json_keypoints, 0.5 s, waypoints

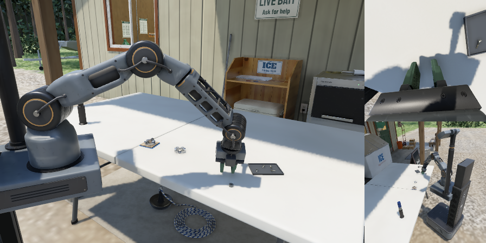R 611 -108 34, 14 32 -94, 88 -47 -4, 28. Base. Camera 154 -773 475, 37 87 -32, 92 -39 0
{"arm": {"points": [594.5, -146.9, 146.1, 589.7, -96.6, 34.6, 632.1, -119.5, 32.9]}, "base": [0.0, 0.0, 0.000]}

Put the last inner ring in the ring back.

{"arm": {"points": [597.3, -156.1, 135.3, 594.2, -105.7, 23.8, 637.8, -126.3, 23.7]}, "base": [0.0, 0.0, 0.001]}
